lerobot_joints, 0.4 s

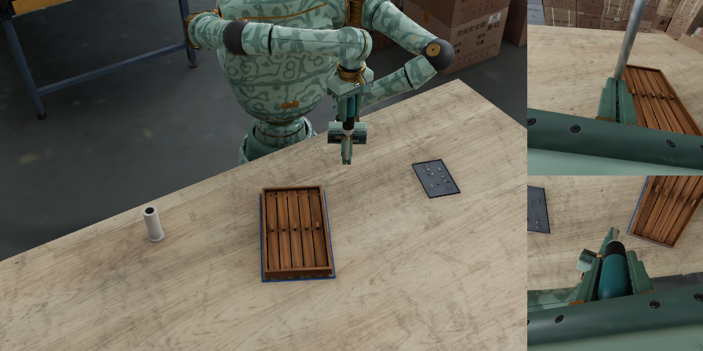R joints 127 -6 -101 56 -98 114 5, 533 60 321, 0 0 -100, 31 -95 0, 31. L joints 97 30 -128 127 7 -99 -32, 522 64 147, 93 -33 -17, -33 -94 0, 1. Torso joints 254. Base. Camera 1769 -415 1374, -71 14 -69, 24 97 -5
{"right_j1.pos": 127.0, "right_j2.pos": -6.5, "right_j3.pos": -101.4, "right_j4.pos": 56.2, "right_j5.pos": -98.4, "right_j6.pos": 113.6, "right_j7.pos": 5.0, "right_grip.pos": 28, "left_j1.pos": 96.8, "left_j2.pos": 29.6, "left_j3.pos": -127.7, "left_j4.pos": 127.1, "left_j5.pos": 7.3, "left_j6.pos": -99.4, "left_j7.pos": -32.2, "left_grip.pos": 1, "t1.pos": 254.3, "forward.pos": 0.0, "left.pos": 0.0, "turn_left.pos": 0.0}

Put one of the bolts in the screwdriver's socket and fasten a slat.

{"right_j1.pos": 127.0, "right_j2.pos": -6.3, "right_j3.pos": -101.2, "right_j4.pos": 56.3, "right_j5.pos": -98.2, "right_j6.pos": 113.5, "right_j7.pos": 5.1, "right_grip.pos": 0, "left_j1.pos": 96.8, "left_j2.pos": 29.6, "left_j3.pos": -127.8, "left_j4.pos": 126.9, "left_j5.pos": 7.2, "left_j6.pos": -99.3, "left_j7.pos": -32.1, "left_grip.pos": 15, "t1.pos": 254.4, "forward.pos": 0.0, "left.pos": 0.0, "turn_left.pos": 0.0}
